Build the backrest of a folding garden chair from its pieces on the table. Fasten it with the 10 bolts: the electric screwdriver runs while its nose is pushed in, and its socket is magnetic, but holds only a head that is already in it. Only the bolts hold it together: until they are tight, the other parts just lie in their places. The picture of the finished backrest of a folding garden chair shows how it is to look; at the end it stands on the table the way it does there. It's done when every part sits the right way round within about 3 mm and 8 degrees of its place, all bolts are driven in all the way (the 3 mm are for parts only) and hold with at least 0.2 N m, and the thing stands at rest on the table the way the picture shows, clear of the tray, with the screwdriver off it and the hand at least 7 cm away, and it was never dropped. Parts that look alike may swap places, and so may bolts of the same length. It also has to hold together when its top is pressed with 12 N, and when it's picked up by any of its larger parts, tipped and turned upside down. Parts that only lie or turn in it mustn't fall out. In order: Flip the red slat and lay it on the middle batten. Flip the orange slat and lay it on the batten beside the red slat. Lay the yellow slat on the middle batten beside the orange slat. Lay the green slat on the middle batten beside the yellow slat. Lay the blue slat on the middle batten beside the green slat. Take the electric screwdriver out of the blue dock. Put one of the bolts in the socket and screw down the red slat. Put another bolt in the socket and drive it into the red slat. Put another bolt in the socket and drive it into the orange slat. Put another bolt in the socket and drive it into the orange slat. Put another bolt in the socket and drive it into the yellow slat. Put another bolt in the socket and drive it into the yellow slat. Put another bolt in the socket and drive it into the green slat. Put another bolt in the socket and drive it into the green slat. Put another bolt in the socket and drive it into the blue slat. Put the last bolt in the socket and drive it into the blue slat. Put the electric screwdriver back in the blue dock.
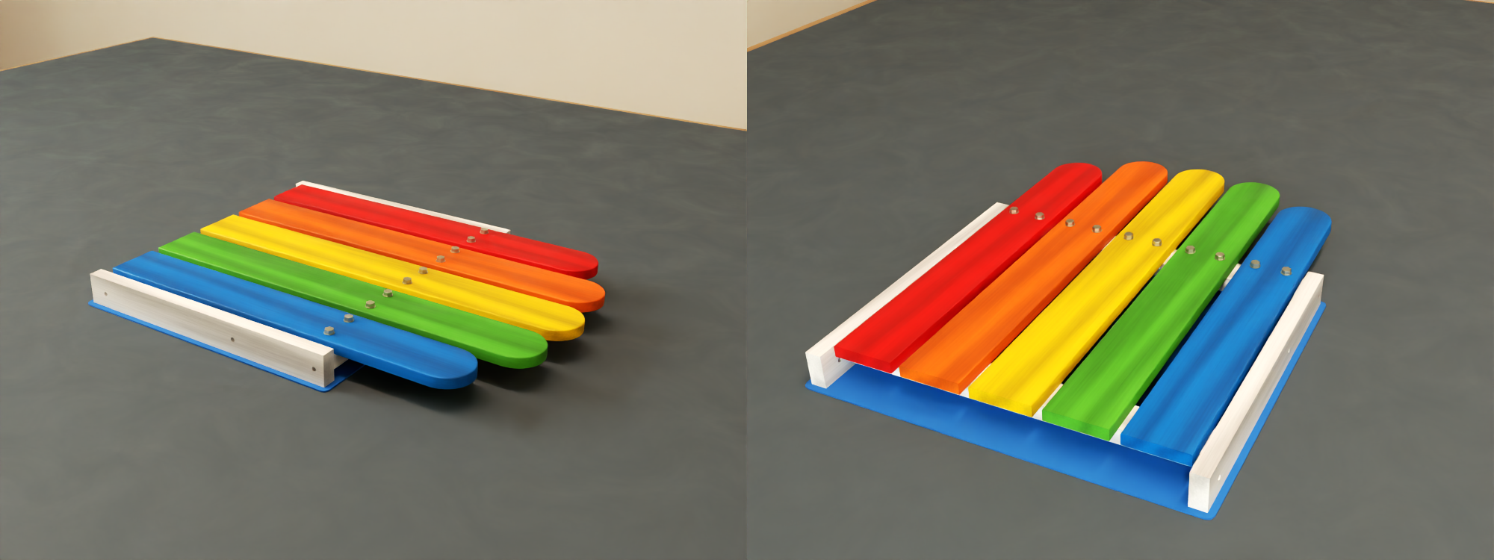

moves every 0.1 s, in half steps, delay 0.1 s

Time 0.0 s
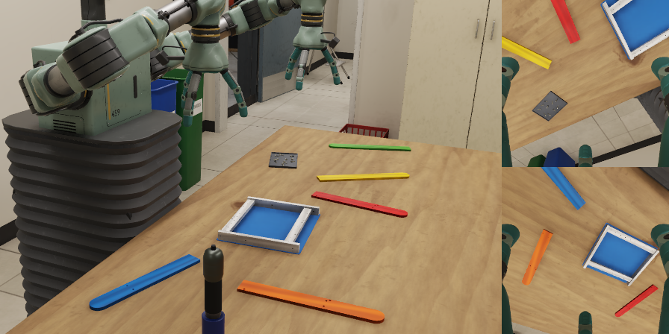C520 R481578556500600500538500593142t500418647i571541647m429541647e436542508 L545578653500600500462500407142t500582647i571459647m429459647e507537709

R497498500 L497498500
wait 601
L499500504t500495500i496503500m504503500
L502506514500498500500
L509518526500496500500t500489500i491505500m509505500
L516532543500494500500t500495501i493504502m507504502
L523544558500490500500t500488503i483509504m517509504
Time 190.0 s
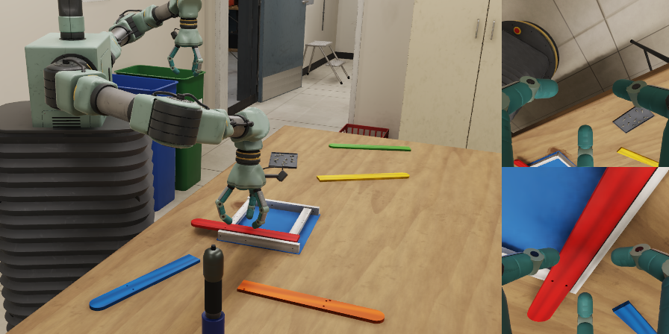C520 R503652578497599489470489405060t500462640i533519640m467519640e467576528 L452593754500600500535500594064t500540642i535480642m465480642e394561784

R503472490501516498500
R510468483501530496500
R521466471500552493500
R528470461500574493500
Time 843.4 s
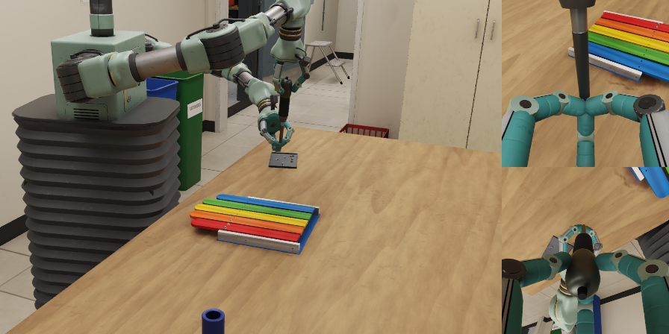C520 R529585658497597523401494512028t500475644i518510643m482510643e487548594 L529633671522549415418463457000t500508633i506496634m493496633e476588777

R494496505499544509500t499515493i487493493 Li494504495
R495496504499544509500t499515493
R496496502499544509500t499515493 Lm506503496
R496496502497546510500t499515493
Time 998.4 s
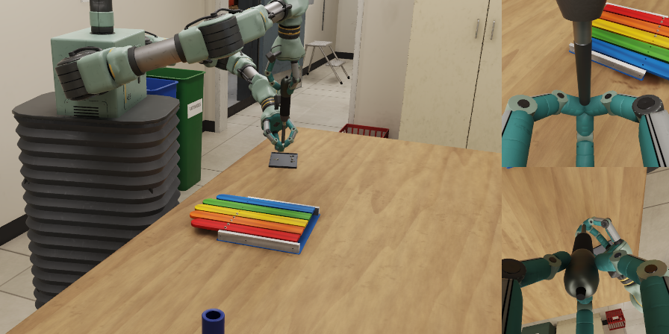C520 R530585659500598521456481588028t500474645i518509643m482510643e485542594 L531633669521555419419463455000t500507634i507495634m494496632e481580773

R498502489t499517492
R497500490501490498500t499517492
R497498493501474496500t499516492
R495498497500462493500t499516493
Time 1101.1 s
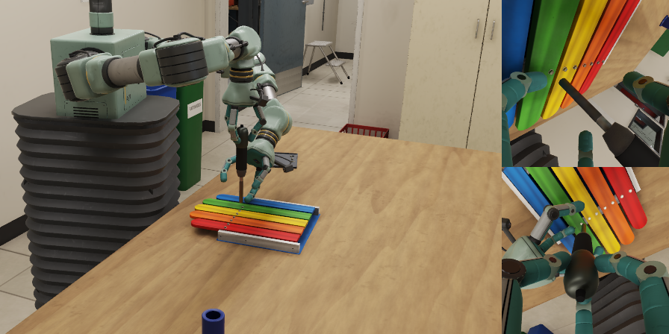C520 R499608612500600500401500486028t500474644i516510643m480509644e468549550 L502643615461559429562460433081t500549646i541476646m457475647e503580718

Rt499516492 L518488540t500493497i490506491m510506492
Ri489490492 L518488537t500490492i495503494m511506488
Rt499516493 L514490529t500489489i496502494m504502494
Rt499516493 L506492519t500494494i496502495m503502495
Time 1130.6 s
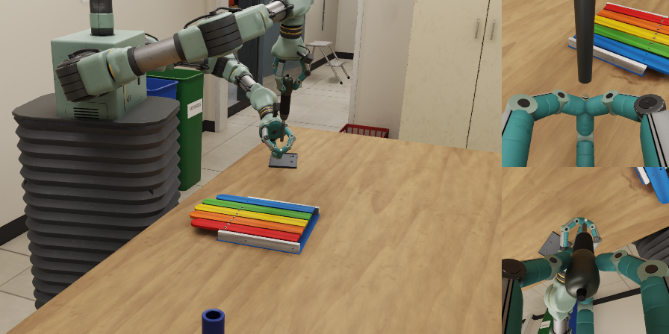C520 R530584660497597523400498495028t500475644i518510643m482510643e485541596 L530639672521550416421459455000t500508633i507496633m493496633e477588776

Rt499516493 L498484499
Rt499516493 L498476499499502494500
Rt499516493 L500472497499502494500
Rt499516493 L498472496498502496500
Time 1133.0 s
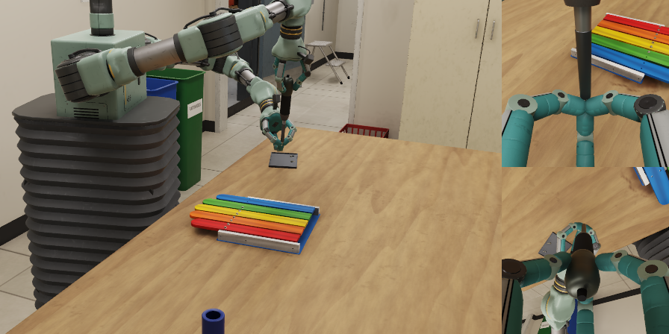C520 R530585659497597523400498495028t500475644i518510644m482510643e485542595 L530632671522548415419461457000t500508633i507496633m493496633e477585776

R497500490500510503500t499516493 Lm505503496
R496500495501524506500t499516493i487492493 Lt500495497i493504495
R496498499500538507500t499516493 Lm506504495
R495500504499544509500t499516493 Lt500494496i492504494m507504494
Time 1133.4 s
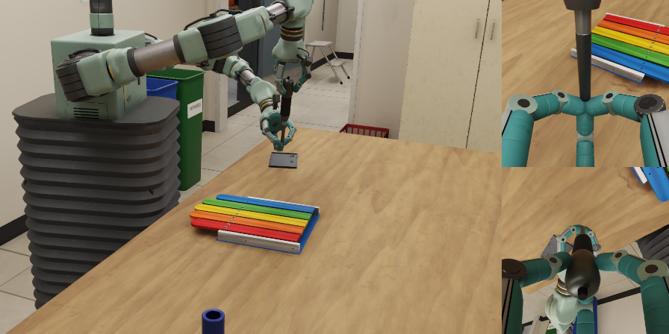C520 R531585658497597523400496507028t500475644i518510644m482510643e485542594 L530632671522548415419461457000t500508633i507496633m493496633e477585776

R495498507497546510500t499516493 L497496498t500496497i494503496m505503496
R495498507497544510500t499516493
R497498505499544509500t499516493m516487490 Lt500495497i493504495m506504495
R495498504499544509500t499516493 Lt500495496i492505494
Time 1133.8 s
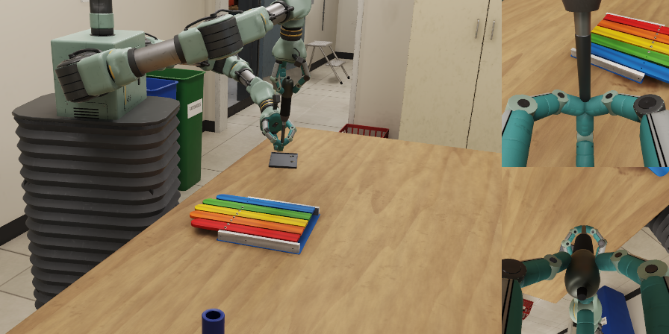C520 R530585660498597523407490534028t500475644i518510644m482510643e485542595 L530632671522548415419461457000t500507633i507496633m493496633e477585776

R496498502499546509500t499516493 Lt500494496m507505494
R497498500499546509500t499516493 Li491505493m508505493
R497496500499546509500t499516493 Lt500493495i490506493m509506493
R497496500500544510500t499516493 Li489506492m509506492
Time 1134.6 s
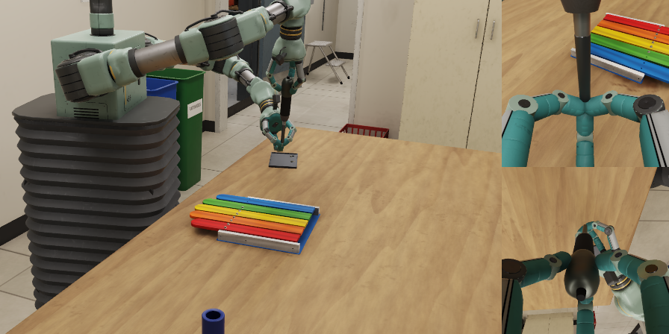C520 R531585660498598522441482579028t500475645i518509643m482510643e485543596 L530632671522548415419461457000t500507633i506496633m493496633e477585776

R497496498500536507500t499516493 Lt500496497i494504496m505504496
Rt499516493
R497496498500506500500t499516492
Rt499516492
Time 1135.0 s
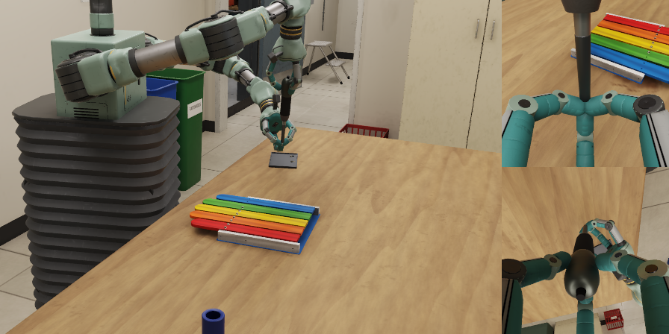C520 R531585660499598522455480587028t500475645i518509643m482510643e485543596 L530632671522548415419461457000t500507633i506496633m493496633e477585776

Rt499516492
Rt499516493e492480511
Rt499516493
Rt499516493
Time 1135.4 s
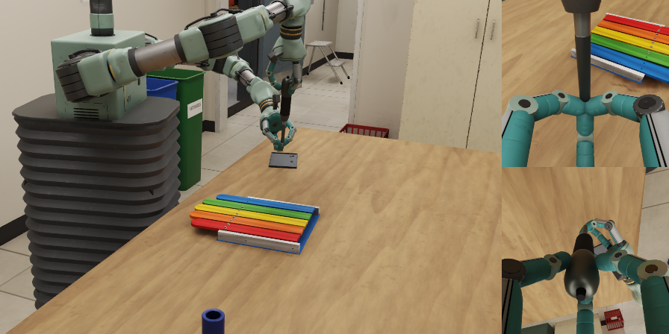C520 R531585660498598521455480587028t500475644i518509643m482510643e484540597 L530633671522548415419461457000t500507633i506496633m493496633e477585776

R497496498t499516493
Rt499516492 L497496498
Rt499516492m515487490 L497498498498500499500
Rt499516492 L498498496494500498500
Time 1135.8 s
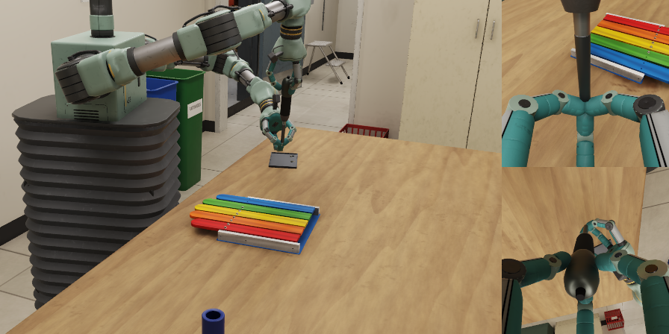C520 R531585660499598521455480587028t500475644i518509643m482510643e484540597 L530632671522548415419461457000t500507633i506496633m493496633e477585777

Rt499516492i487493493 L498498496488500496500i495503496m505503496
Rt499516492 L497498498483500496500t500497498m504503497
Rt499516493 L497498498482500494500i496503497
Rt499516493 L497498498482500494500m503502497
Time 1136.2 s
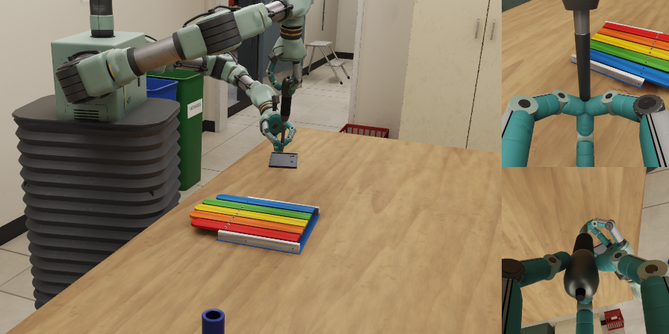C520 R531585660499598521455480587028t500474644i518509643m482509643e484540597 L530632671523539411418459461000t500507633i506496634m493496633e474593778

Rt499516493 L497498498485500497500
Rt499516493 L498500499490500497500t500498499i497502498m503502498
Rt499516493 L498504499
Rt499516493 L497510500
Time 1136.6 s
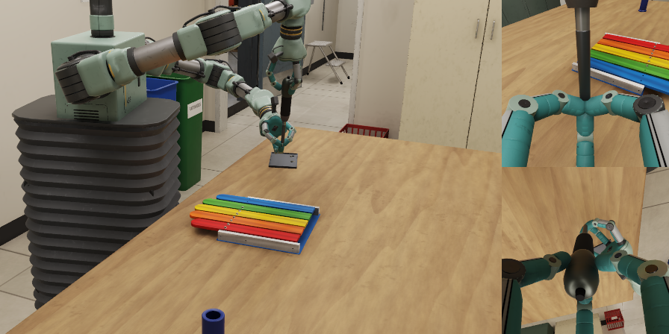C520 R531585660499598521455480587028t500474644i518509643m482509643e484540597 L530633671524532408417458464000t500507633i506496634m493496633e471599778

R497494498t499516492 L495518504t500498498
Rt499517492m516488490 L494528508503500500500
Rt499517493 L496530509504500501500
Rt499516493 L497526508506500502500
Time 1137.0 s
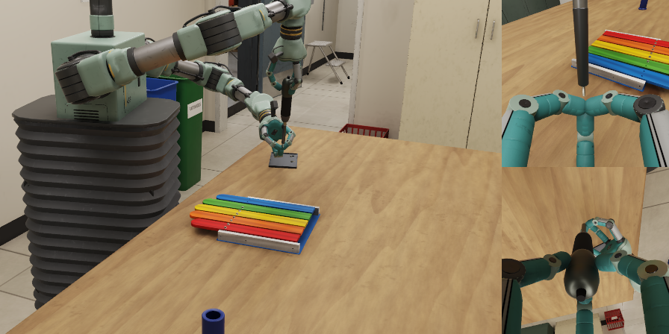C520 R531585660499598521455480587028t500475644i518510643m481510643e484540597 L530637672524533409417458463000t500507633i506497633m493496633e470602778

Rt499516493 L498516503
Rt499516493
Rt499516493
Rt499516493
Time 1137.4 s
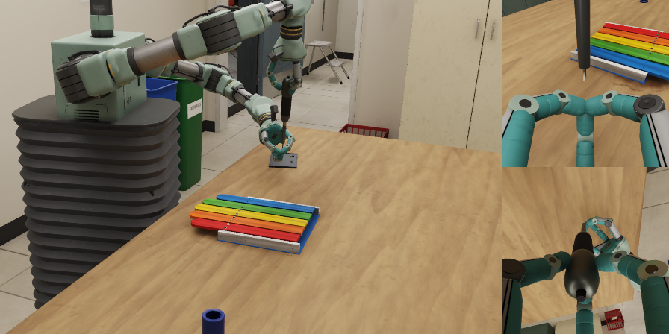C520 R531585660499598521455481587028t500475644i518510643m481510643e484540597 L530640673523535409417458463000t500507633i506497633m493496633e470603777

Rt499516493
Rt499516493i488492493
Rt499516493m517489490
Rt499516493
Rt499516493
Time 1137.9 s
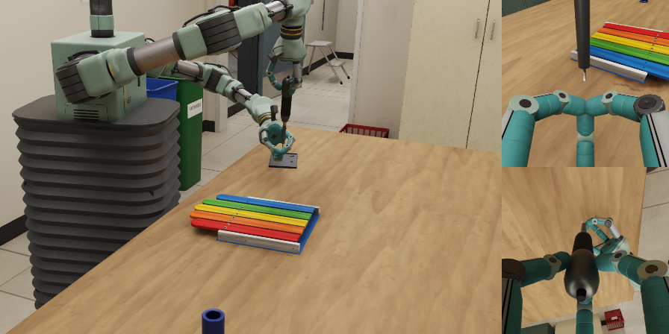C520 R531585660499598521455481587028t500475644i518509643m482510643e484540597 L530640673523535409417458463000t500507633i506497633m493496633e470602777

Rt499516493m516488490
Rt499516493
Rt499516493
Rt499516493
Rt499516493
Rt499516493
Rt499516493
Rt499516493
Rt499516493
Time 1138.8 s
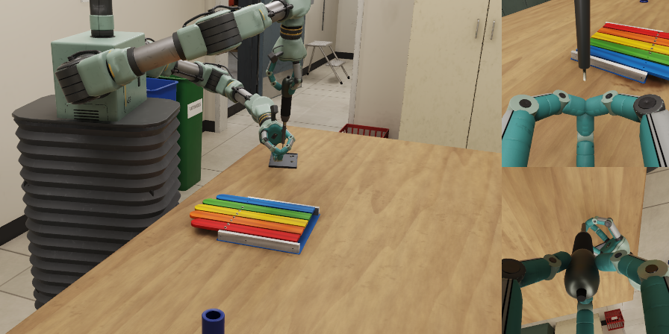C520 R531585660499598521455481587028t500475644i518509643m482510643e484540597 L530640673523535409417458463000t500507633i506497633m493496633e470602777

Rt499516493
Rt499516493
Rt499516493
Rt499516493
Rt499516493
Rt499516493
Rt499516493
Rt499516493
Rt499516493
Rt499516493
Rt499516493
Rt499516493
Rt499516493
Rt499516493
Rt499516493
Rt499516493
Rt499516493
Rt499516493
Rt499516493
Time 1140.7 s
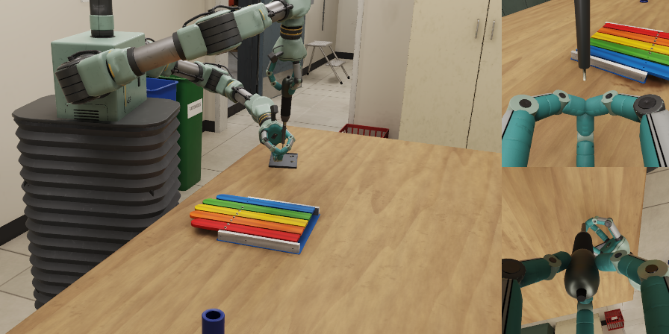C520 R531585660499598521455481587028t500475644i518509643m482510643e484540597 L530640673523535409417458463000t500507633i506497633m493496633e470602777

Rt499516493 L496496502t500496497i495503496m505503496
Rt499516493 L494494508t500492494i489506491m511506491
R493496495500498500500t499516493 L490492515500500503500t500491494i488506490m512507490
R489496485500490497500t499516493 L485488514501500513500t500497497i494503494m507504494
R480498469499480494500t499516493 L481482506501498530500t500503499i501499498m499500498
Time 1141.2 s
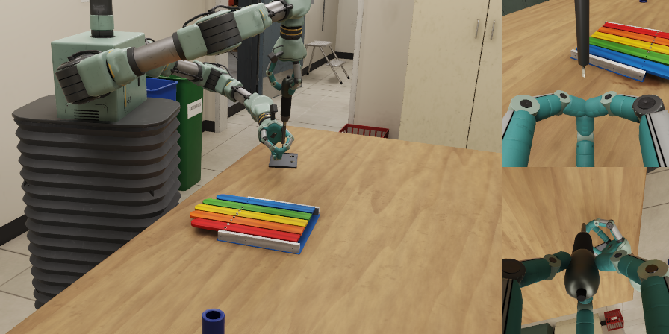C520 R530585660498598521454481586028t500475644i518509643m482510643e484540596 L529639675522536409418456463000t500506632i505497632m494496632e469601779

R470500449499466492500t499516493 L474476484502494556500t500514501i513493500m489493500e531448490
R460504432499454492500t499516493 L470474459505492580500t500506502i506496501m496497501
R449508420498442489500t499516493 L465474428508488599500t500511501i510493501m490494501
R444516413496436488500t499516493 L463480410513484613500t500503500i503498501m497499501e587428422
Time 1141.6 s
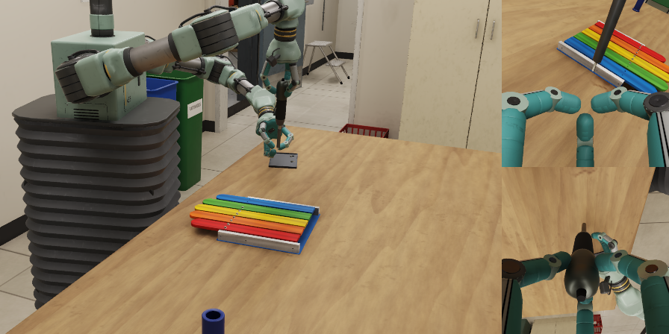C520 R525586650499598520432485572028t500475644i518509643m482510643e482540583 L524636670509544411446427459015t500516633i513492632m487492633e476591776

R438522407495430487500t499516493 L462484392522478621500t500510500i509494500m490495500
R438526402495426487500t499516493 L460490383532474628500t500514501i513493501m487493501
R436532400495424487500t499516493 L460502381538470625500i512493501m488493501
R438538402495426489500t499516493 L461510386544470617500
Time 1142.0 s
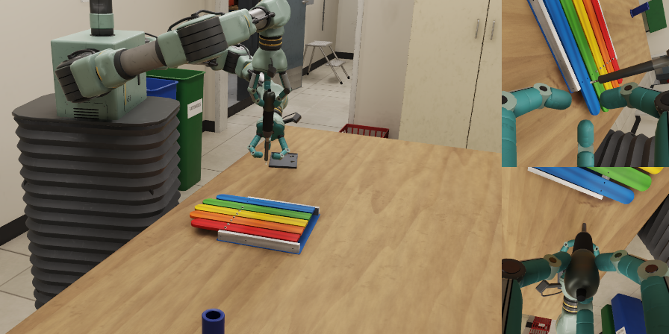C520 R514591632500599516407494535028t500475644i518509643m482510643e475541565 L517635650482555418516420442043t500530633i525485633m474486633e493579756

R440544408495430489500t499516493 L461516396542472599500e558470357
R443548415496436492500t499516493 L461518406536478577500
R451550431496448492500t499516493 L466520424524484549500
R461546448497460493500t499516493 L470516442514492525500
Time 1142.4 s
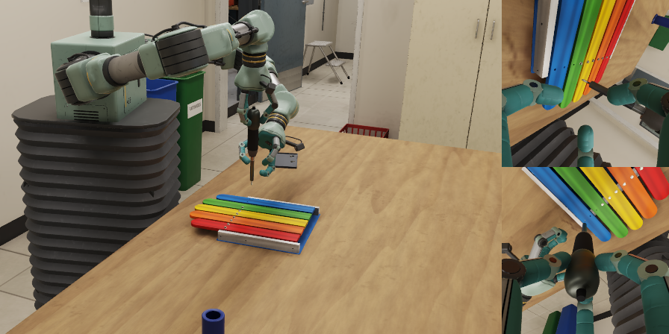C520 R504601617500599514400500496028t500475644i518509643m482510643e466546550 L510639633463559428559455433050t500533634i528483634m471484634e501575733

R475540470498474496500t499516493 L478512462507496510500
R488532486498484499500t499516493 L485510477
R495520497t499516493 L493504490
R499512502t499516493
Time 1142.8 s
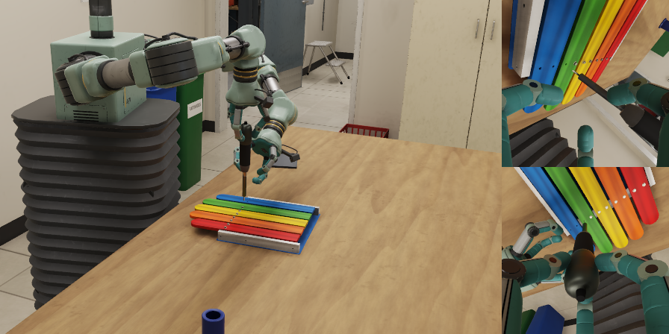C520 R502608612500599513401502483028t500475644i518509643m482510643e464550546 L507641627462559429563460433050t500533634i529483634m471484634e502576727

Rt499516493
R498500503t499516493
Rt499516493
Rt499516493
Rt499516493
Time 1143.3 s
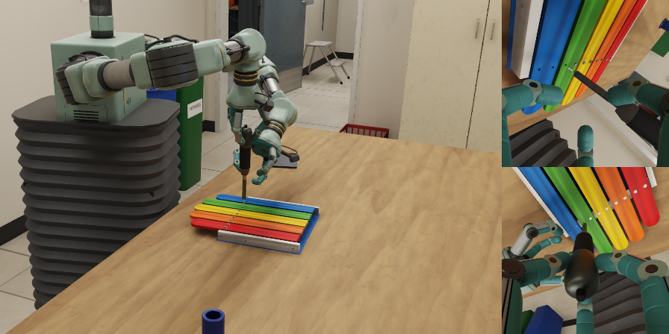C520 R502609612500599513401502483028t500475644i518509643m482510643e464551546 L507641627462559429563460433050t500533634i529483634m471484634e502576727

Rt499516493
Rt499516493
Rt499516493
Rt499516493
Rt499516493
Rt499516493
Rt499516493i487493494
Rt499516493
Rt499516493
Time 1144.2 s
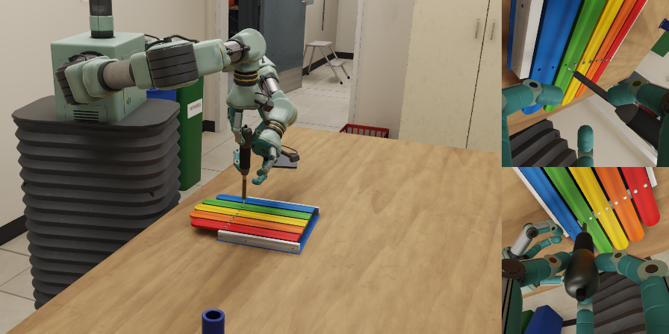C520 R502609612500599513401502483028t500475644i518510643m482510643e464551546 L507641627462559429563460433050t500533634i529483634m471484634e502576727

Rt499516493
Rt499516493i487492493
Rt499516493
Rt499516493
Rt499516493
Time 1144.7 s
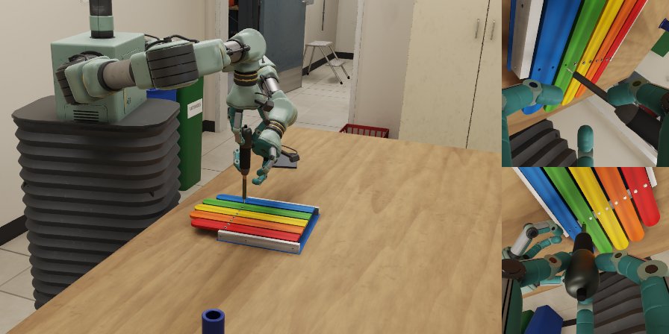C520 R502609612500599513401502483028t500475644i518510643m482510643e464551546 L507641627462559429563460433050t500533634i529483634m471484634e502576727

Rt499516493
Rt499516493
Rt499516493
Rt499516493
Rt499516493
Rt499516493
Rt499516493
Rt499516493
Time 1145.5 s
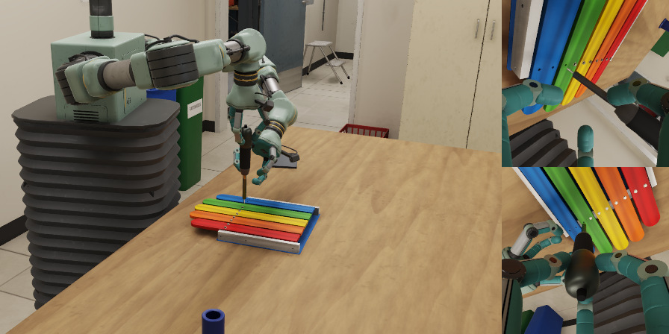C520 R502609612500599513401502483028t500475644i518510643m482510643e464551546 L507641627462559429563460433050t500533634i529483634m471484634e502576727

Rt499516493
Rt499516493
Rt499516493
Rt499516493
Rt499516493
Rt499516493
Rt499516493
Rt499516493
Rt499516493
Rt499516493
Rt499516493
Rt499516493
Rt499516493
Rt499516493
Rt499516494
Rt499516494
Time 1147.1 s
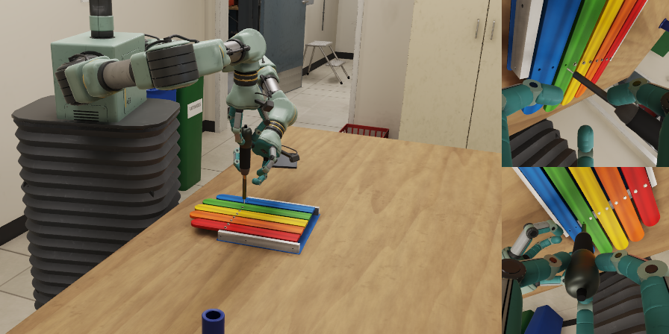C520 R502609612500599513401502483028t500475644i518510643m482510643e464551546 L507641627462559429563460433050t500533634i529483634m471484634e502576727

Rt499516493
Rt499516493
Rt499516493
Rt499516493
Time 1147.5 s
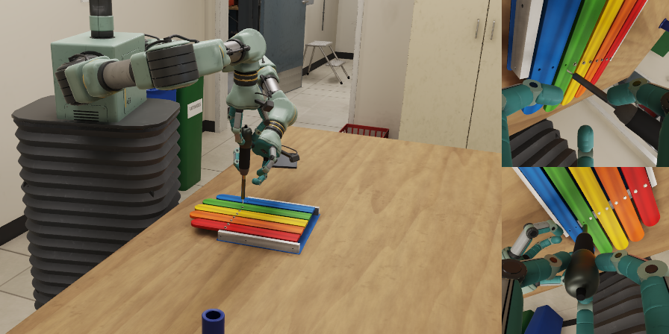C520 R502609612500599513401502483028t500475645i518510643m482510643e464551546 L507641627462559429563460433050t500533634i529483634m471484634e502576727

Rt499516493
Rt499516493
Rt499516493
Rt499516493
Rt499516493
Rt499516493
Rt499516493
Rt499516492
Rt499516492
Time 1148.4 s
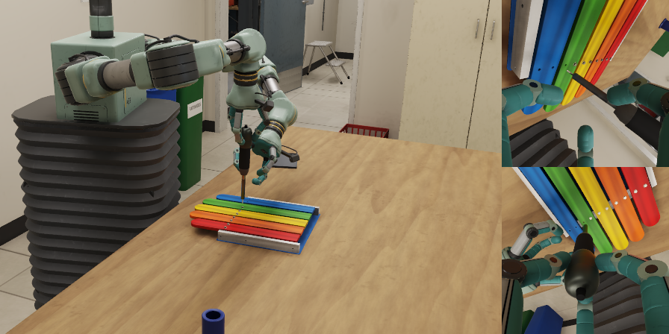C520 R502609612500599513401502483028t500475645i518510643m482510643e464551546 L507641627462559429563460433050t500533634i529483634m471484634e502576727

Rt499516492
Rt499516493
Rt499515493
Rt499515493
Rt499516493
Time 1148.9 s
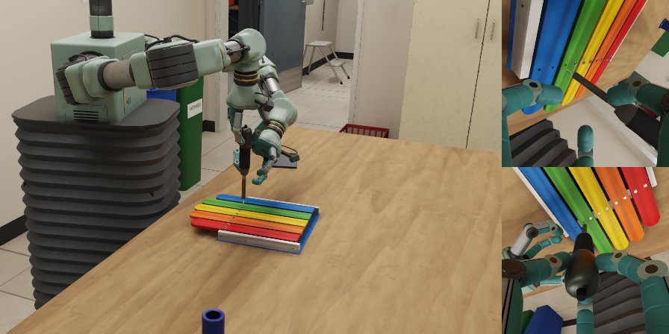C520 R502609612500599513401502483028t500475644i518510643m482510643e464551546 L507641627462559429563460433050t500533634i529483634m471484634e502576727

Rt499516493
Rt499516493
Rt499516493
Rt499516493
Rt499516493
Rt499516493
Rt499516493
Rt499516492
Rt499516492
Rt499516492
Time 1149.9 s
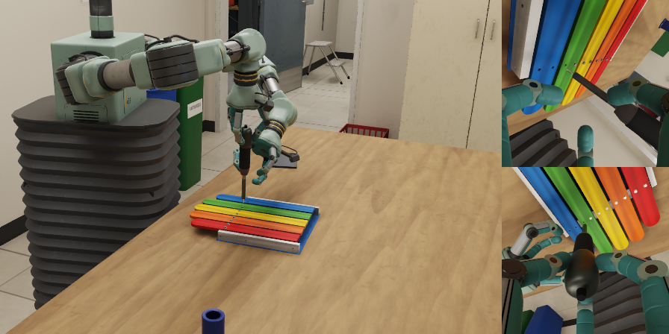C520 R502609612500599513401502483028t500475644i518510643m482510643e464551546 L507641627462559429563460433050t500533634i529483634m471484634e502576727

Rt499515493
Rt499515493
Rt499515493
Rt499515493
Rt499515493i486492492
Rt499515493
Rt499515493
